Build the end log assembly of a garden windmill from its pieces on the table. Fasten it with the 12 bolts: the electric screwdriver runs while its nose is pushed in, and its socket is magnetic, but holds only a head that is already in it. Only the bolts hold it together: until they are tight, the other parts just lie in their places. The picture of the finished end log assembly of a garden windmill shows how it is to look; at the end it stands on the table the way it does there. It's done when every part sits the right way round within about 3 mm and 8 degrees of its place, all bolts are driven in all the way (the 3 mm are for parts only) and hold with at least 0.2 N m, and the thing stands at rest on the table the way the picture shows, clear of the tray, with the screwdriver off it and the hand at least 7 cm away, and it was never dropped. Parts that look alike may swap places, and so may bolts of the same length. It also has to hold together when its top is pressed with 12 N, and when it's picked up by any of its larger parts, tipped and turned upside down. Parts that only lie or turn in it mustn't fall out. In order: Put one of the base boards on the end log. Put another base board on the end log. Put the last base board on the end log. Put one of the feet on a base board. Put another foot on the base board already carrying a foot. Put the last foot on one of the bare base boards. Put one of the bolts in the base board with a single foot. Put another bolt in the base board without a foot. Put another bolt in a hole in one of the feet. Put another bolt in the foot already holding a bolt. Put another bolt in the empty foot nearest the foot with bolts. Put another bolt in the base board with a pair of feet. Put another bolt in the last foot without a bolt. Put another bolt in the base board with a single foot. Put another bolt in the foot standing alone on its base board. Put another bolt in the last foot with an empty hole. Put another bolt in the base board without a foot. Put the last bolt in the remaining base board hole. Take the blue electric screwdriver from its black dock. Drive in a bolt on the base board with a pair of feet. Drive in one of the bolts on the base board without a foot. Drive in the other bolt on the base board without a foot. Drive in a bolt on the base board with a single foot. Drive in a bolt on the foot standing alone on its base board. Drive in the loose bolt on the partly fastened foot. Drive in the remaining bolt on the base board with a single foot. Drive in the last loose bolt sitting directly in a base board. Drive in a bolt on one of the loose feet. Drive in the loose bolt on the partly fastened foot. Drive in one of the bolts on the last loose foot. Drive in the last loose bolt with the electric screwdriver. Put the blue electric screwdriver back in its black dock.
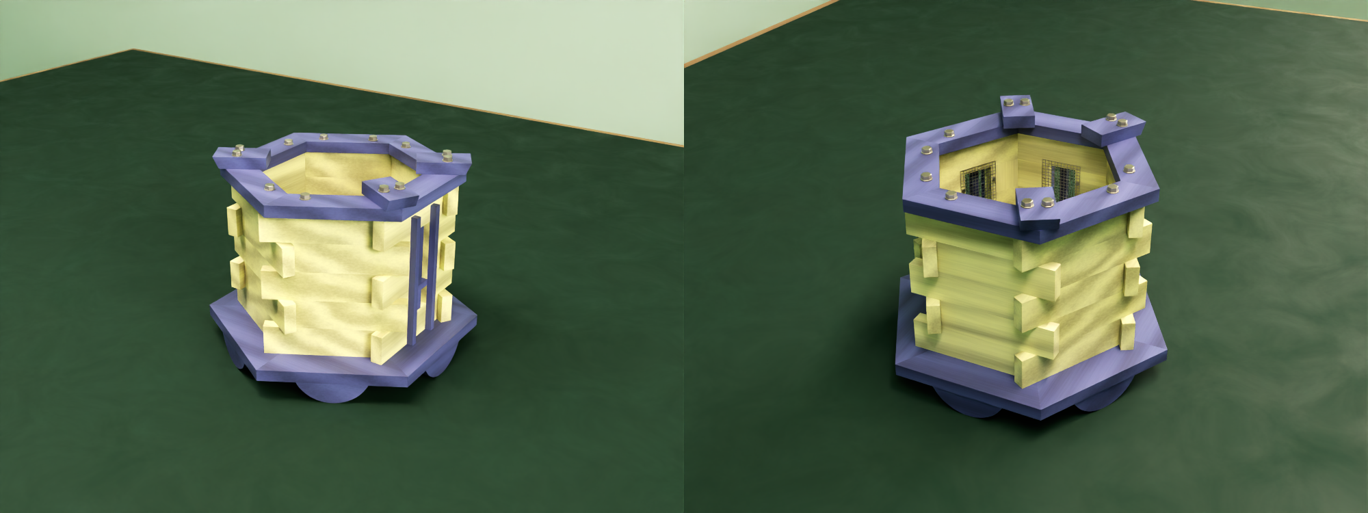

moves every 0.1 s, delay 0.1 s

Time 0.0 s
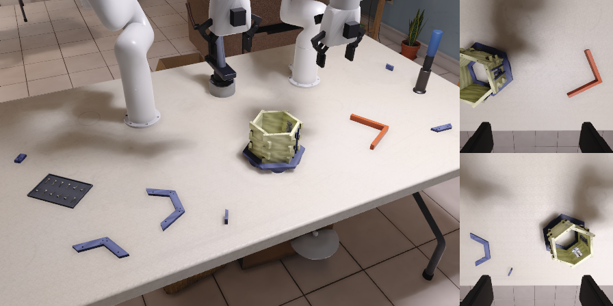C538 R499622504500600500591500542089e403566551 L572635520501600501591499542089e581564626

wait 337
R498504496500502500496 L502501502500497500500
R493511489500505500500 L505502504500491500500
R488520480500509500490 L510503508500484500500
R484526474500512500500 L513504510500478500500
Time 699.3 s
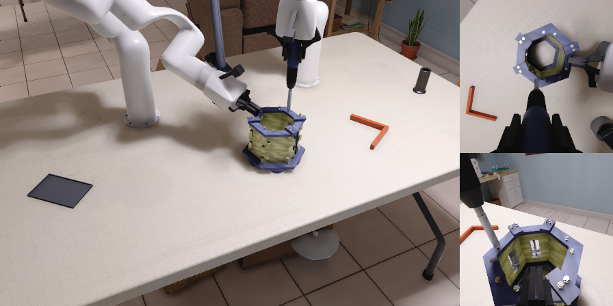C538 R518668508584536458452511413000e396574527 L542627513500600500405500531034e568564617

hold
L500501500
hold
L500500500
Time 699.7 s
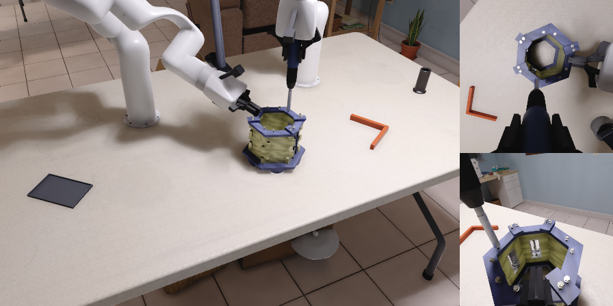C538 R518668508584536458452511413000e396574527 L542627513500600500405500531034e568564617

hold
hold
hold
hold
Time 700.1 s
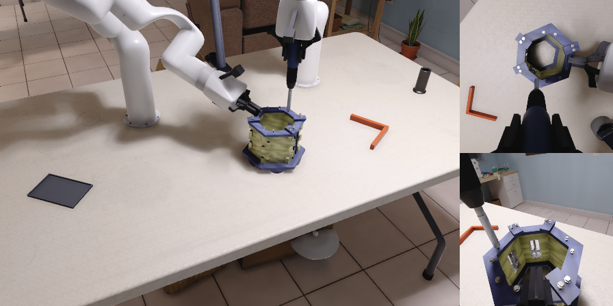C538 R518668508584535458452511413000e396574527 L542627513500600500405500531034e568564617

hold
hold
hold
hold
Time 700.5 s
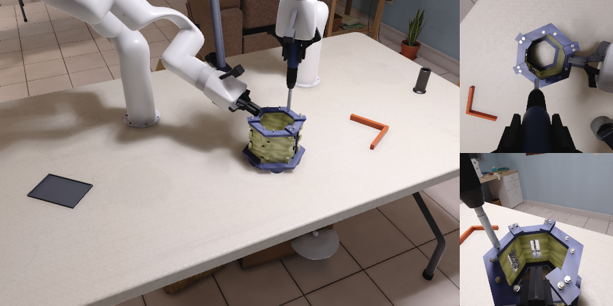C538 R518668508584535458452511413000e396574527 L542627513500600500405500531034e568564617

hold
hold
hold
hold
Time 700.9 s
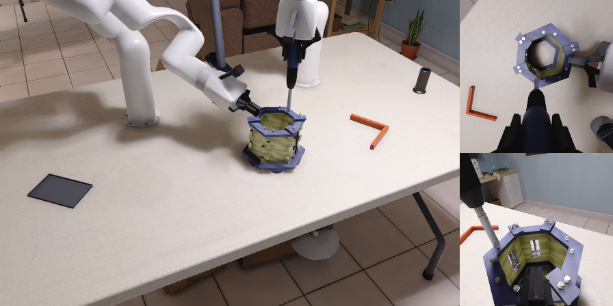C538 R518668508584535458452511413000e396574527 L542627513500600500405500531034e568564617

hold
hold
hold
hold
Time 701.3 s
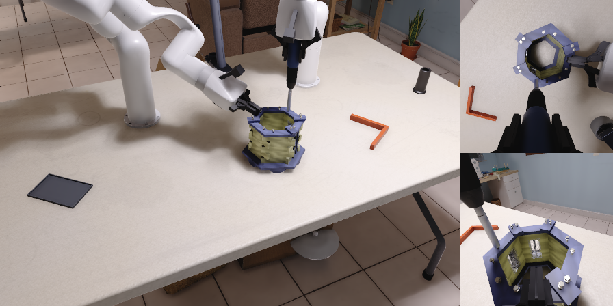C538 R518668508584535458452511413000e396574527 L542627513500600500405500531034e568564617

hold
hold
hold
hold
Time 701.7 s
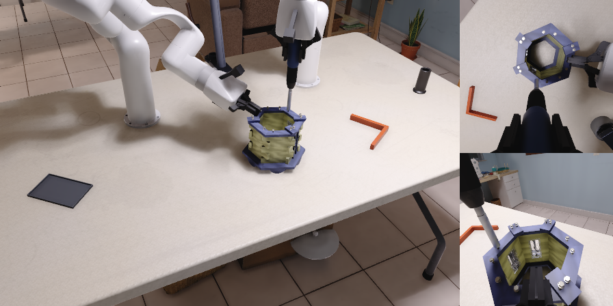C538 R518668508584536458452511413000e396574527 L542627513500600500405500531034e568564617

hold
L500502500
L500504500
L500505500
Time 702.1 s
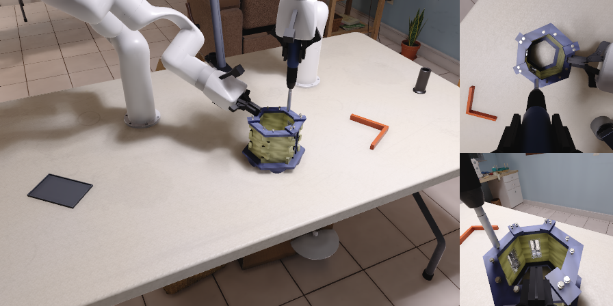C538 R518668508584536458452511413000e396574527 L542627513500600500405500531034e568564617

L500505501
L500506501
hold
L500506500
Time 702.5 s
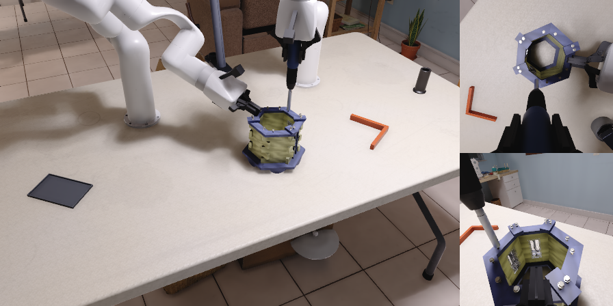C538 R518668508584536458452511413000e396574527 L542627513500600500405500531034e568564617

hold
L500506500
L500506501
hold
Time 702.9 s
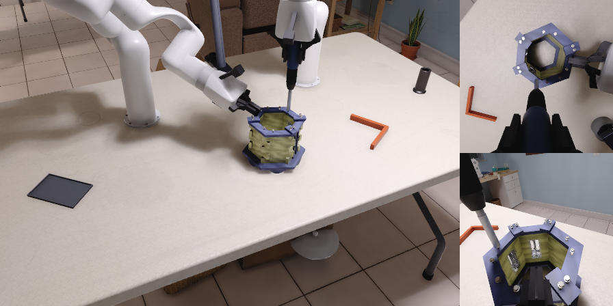C538 R518668508584536458452511413000e396574527 L542628513500600501405500531034e568564617

hold
hold
hold
hold
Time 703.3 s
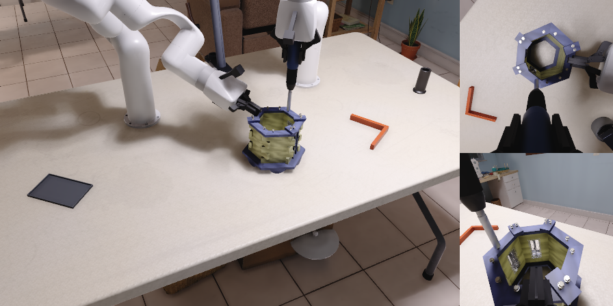C538 R518668508584535458452511413000e396574527 L542628513500600500405500531034e568564617

L500506500
hold
L500506500
L500506501
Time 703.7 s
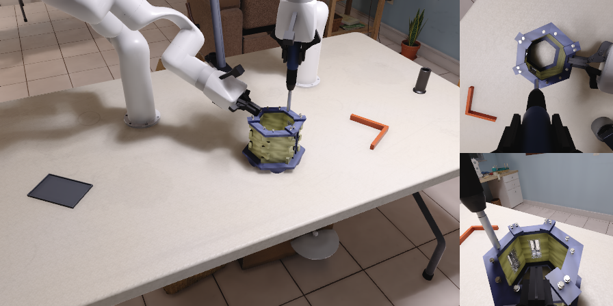C538 R518668508584535458452511413000e396574527 L542628513500600501405500531034e568564617

hold
L500507501
hold
hold
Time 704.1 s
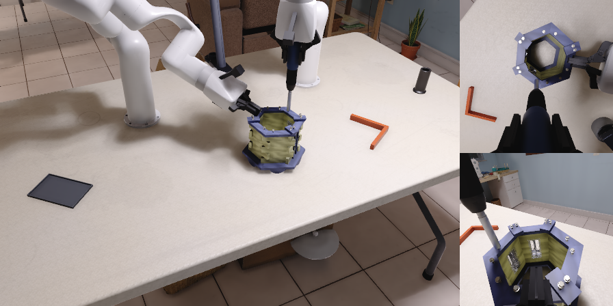C538 R518668508584535458452511413000e396574527 L542628513500600501405500531034e568564617

hold
hold
L501507500
hold
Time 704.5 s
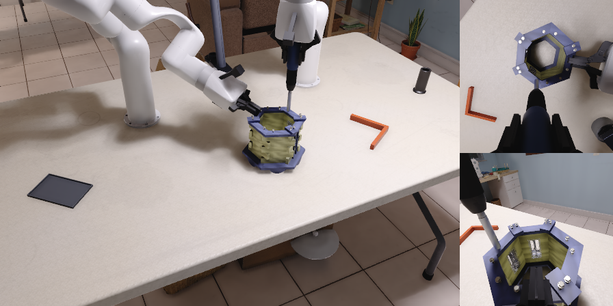C538 R518668508584535458452511413000e396574527 L542629513500600501405500531034e568564617

hold
L500507501
hold
hold
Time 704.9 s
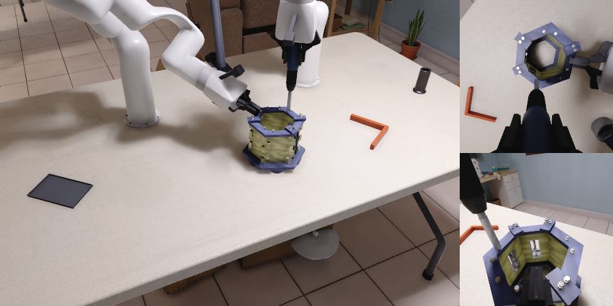C538 R518668508584535458452511413000e396574527 L542629513500600501405500531034e568564616

hold
hold
hold
hold
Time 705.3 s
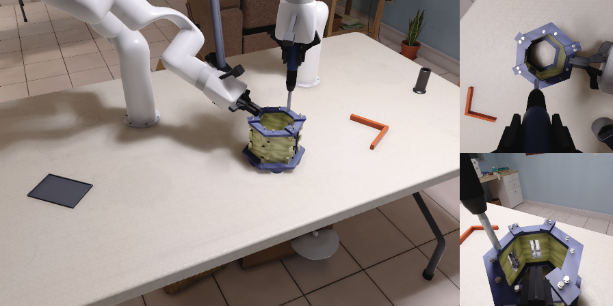C538 R518668508584535458452511413000e396574527 L542629513500600501405500531034e568564617

hold
L500507501
hold
hold
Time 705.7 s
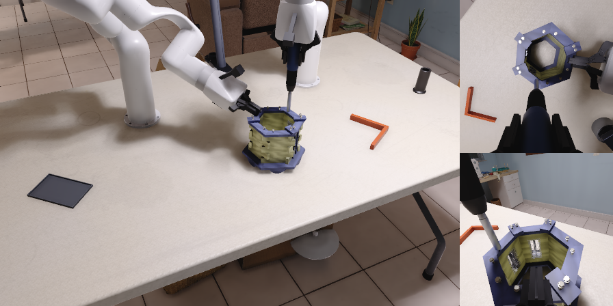C538 R518668508584535458452511413000e396574527 L542629513500600501405500531034e568564617

hold
hold
hold
hold
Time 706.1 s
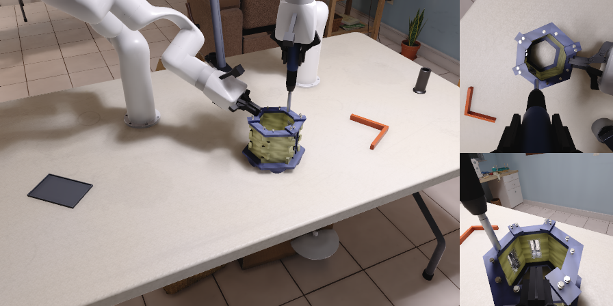C538 R518668508584535458452511413000e396574527 L542629513500600500405500530034e568564617

hold
hold
hold
hold
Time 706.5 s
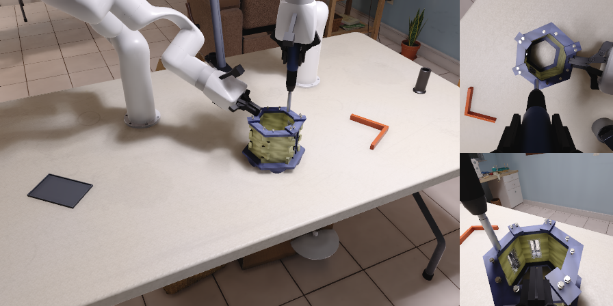C538 R518668508584535458452511413000e396574527 L542629513500600500405500531034e568564617

hold
L500507500
hold
hold
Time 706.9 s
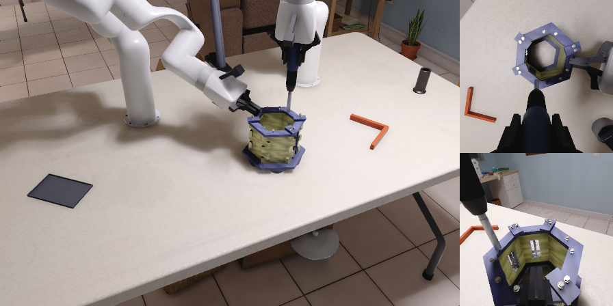C538 R518668508584535458452511413000e396574527 L542629513500600501405500531034e568564617

hold
hold
hold
hold
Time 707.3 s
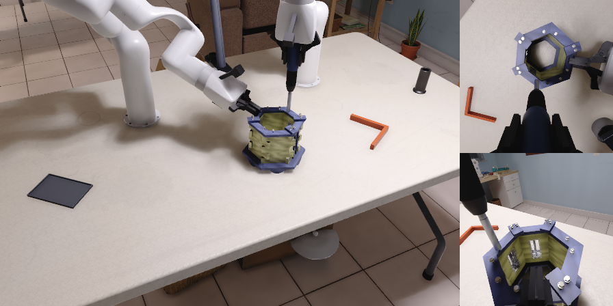C538 R518668508584535458452511413000e396574527 L542629513500600501405500531034e568564616

hold
hold
hold
hold
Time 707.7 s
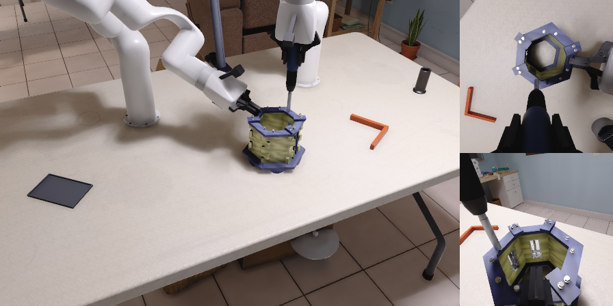C538 R518668508584535458452511413000e396574527 L542629513500600501405500531034e568564616

hold
hold
hold
hold
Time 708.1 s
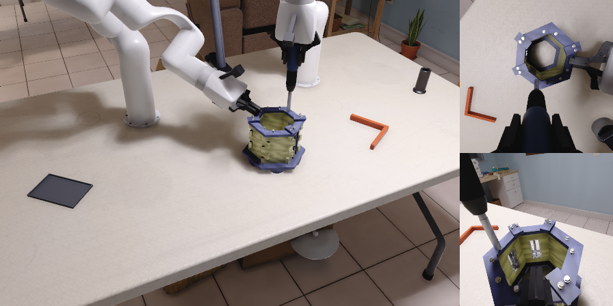C538 R518668508584535458452511413000e396574527 L542629513500600501405500531034e568564616

hold
hold
hold
hold
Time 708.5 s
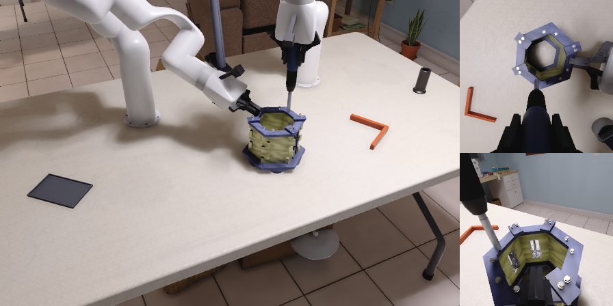C538 R518668508584535458452511413000e396574527 L542629513500600501405500531034e568564616

hold
hold
hold
hold
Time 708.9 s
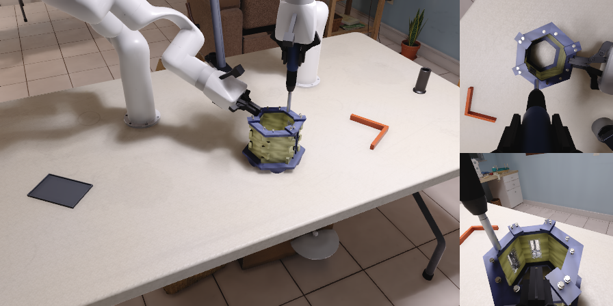C538 R518668508584535458452511413000e396574527 L542629513500600501405500531034e568564616

hold
hold
hold
hold
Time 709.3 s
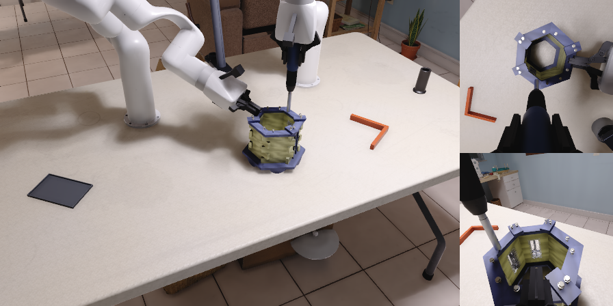C538 R518668508584535458452511413000e396574527 L542629513500600501405500531034e568564616

hold
hold
hold
hold
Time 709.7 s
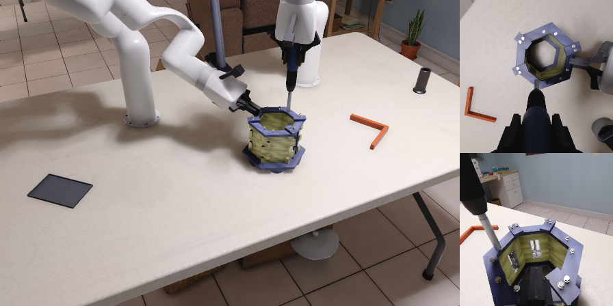C538 R518668508584535458452511413000e396574527 L542629513500600501405500531034e568564616

L500503501
L500496501
L500490501
L500487501
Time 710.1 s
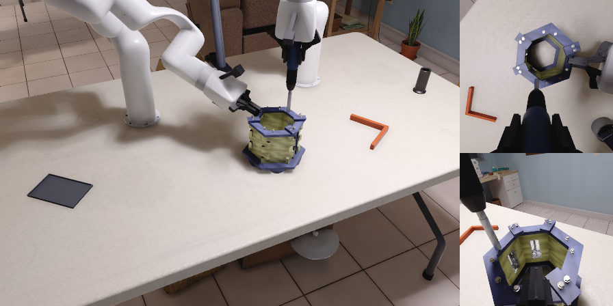C538 R518668508584535458452511413000e396574527 L542628513500600500405500531034e568564617

L496484503
L489488504
L485496507
L485498507
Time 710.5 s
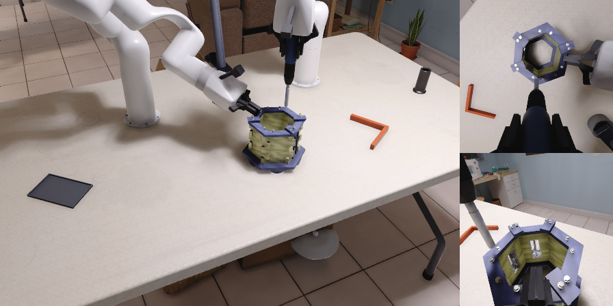C538 R518668508584535458452511413000e396574527 L539624515500600501405500531034e568564617

L491501505
L495503502
hold
L500500500
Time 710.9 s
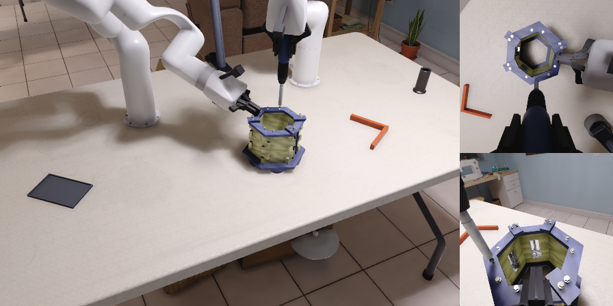C538 R518668508584535458452511413000e396574527 L536625516500600501405500531034e568564618

hold
hold
hold
hold
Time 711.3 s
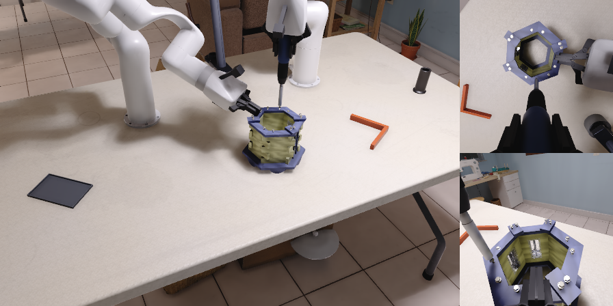C538 R518668508584535458452511413000e396574527 L536625516500600501405500531034e568564618

hold
hold
hold
hold
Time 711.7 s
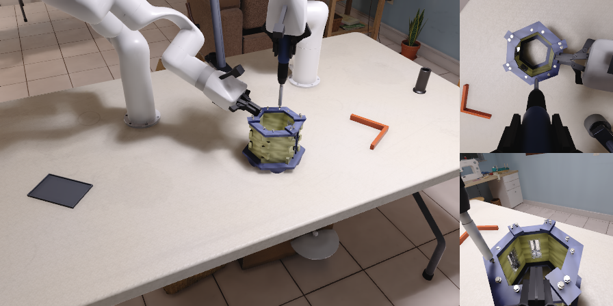C538 R518668508584535458452511413000e396574527 L536625516500600501405500531034e568564618

hold
hold
hold
hold
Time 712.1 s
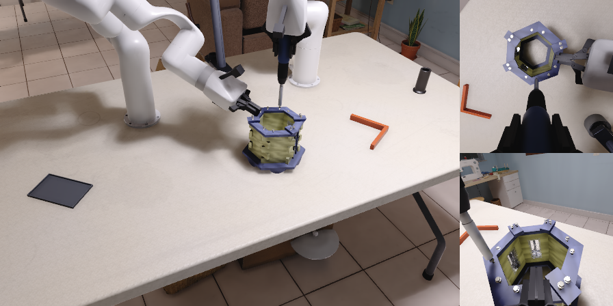C538 R518668508584535458452511413000e396574527 L536625516500600501405500531034e568564618

hold
hold
hold
hold
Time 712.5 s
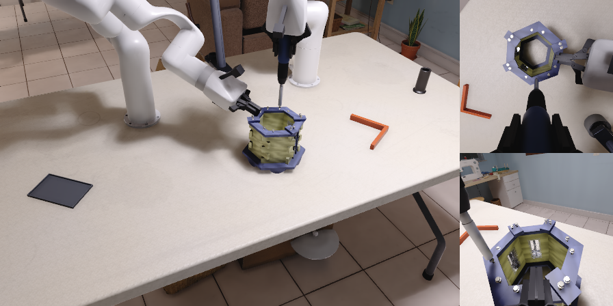C538 R518668508584535458452511413000e396574527 L536625516500600501405500531034e568564618

hold
hold
hold
hold
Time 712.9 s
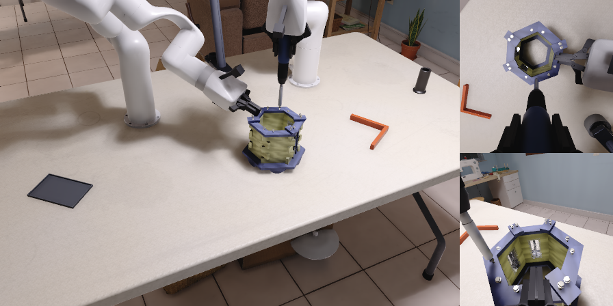C538 R518668508584535458452511413000e396574527 L536625516500600501405500531034e568564618

hold
hold
hold
hold
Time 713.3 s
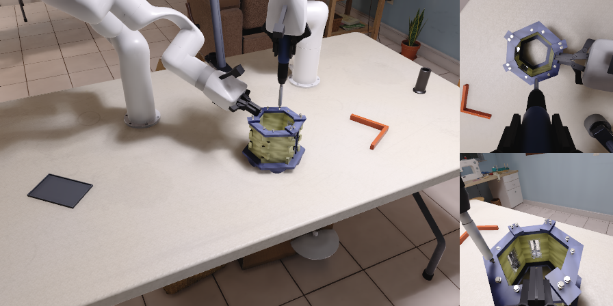C538 R518668508584535458452511413000e396574527 L536625516500600501405500531034e568564618

hold
hold
hold
hold
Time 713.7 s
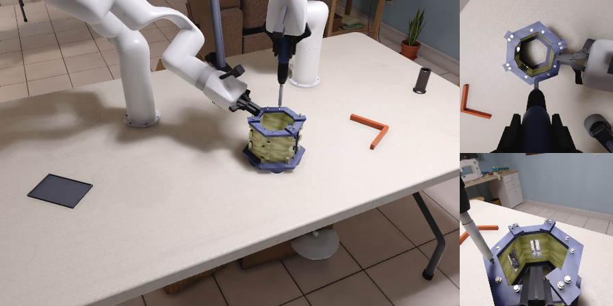C538 R518668508584536458452511413000e396574527 L536625516500600501405500531034e568564618

hold
hold
hold
hold
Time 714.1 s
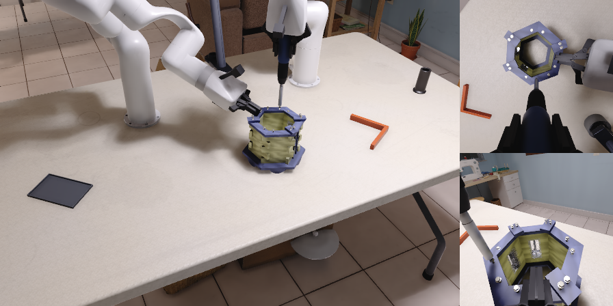C538 R518668508584535458452511413000e396574527 L536625516500600501405500531034e568564618

hold
hold
hold
hold
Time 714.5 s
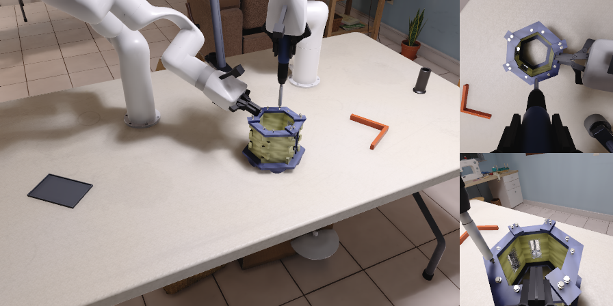C538 R518668508584535458452511413000e396574527 L536625516500600501405500531034e568564618

hold
hold
hold
hold
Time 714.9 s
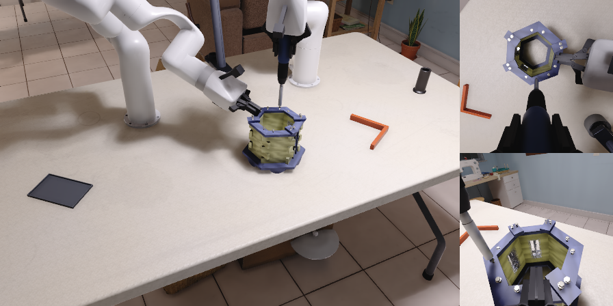C538 R518668508584535458452511413000e396574527 L536625516500600501405500531034e568564618

hold
hold
hold
hold
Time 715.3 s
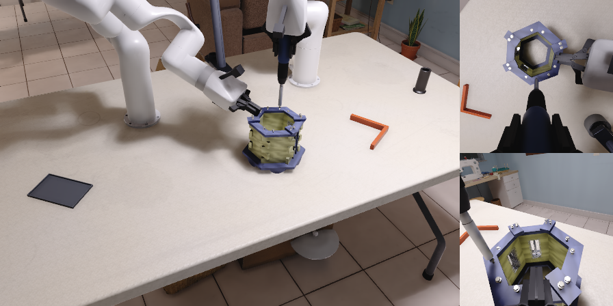C538 R518668508584535458452511413000e396574527 L536625516500600501405500531034e568564618

hold
hold
hold
hold
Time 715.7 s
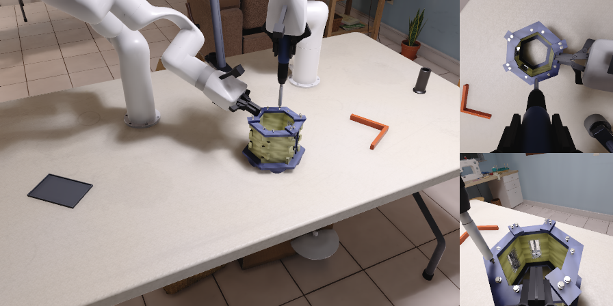C538 R518668508584535458452511413000e396574527 L536625516500600501405500531034e568564618

hold
hold
hold
hold
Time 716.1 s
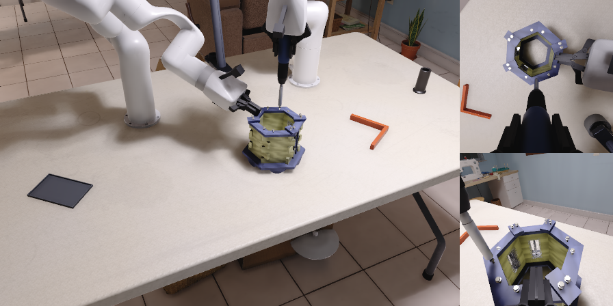C538 R518668508584535458452511413000e396574527 L536625516500600501405500531034e568564618

hold
hold
hold
L500500499
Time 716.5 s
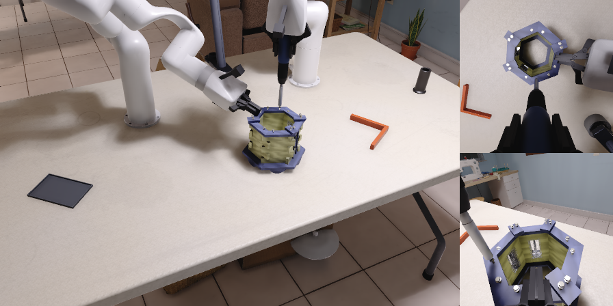C538 R518668508584535458452511413000e396574527 L536625516500600501405500531034e568564618

L500501499
hold
L500501500
hold
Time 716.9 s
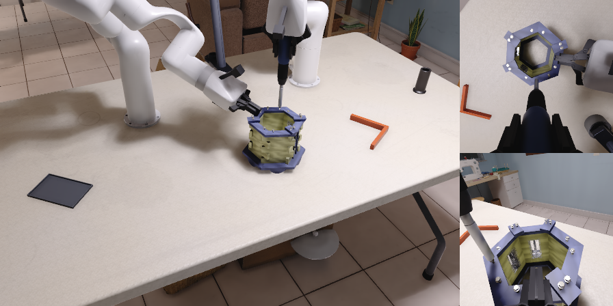C538 R518668508584535458452511413000e396574527 L536626516500600501405500531034e568564618

L500501500
hold
L500501500
hold
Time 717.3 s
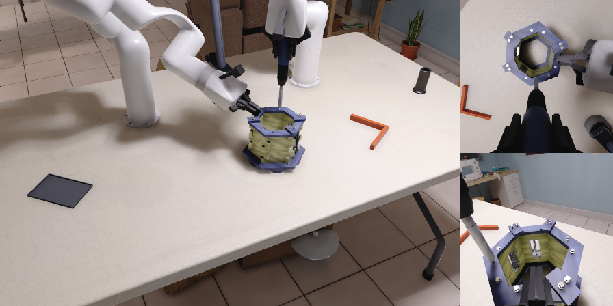C538 R518668508584535458452511413000e396574527 L536626516500600501405500531034e568564618

L500501500
hold
hold
hold
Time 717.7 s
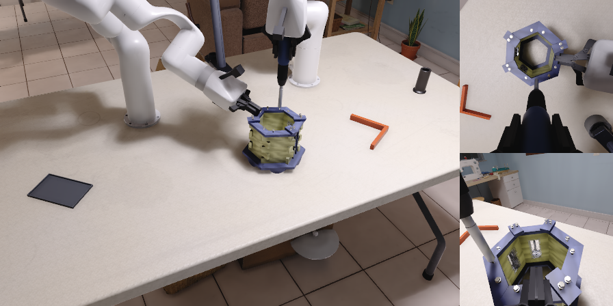C538 R518668508584535458452511413000e396574527 L535626516500600501405500531034e568564618

hold
hold
hold
hold
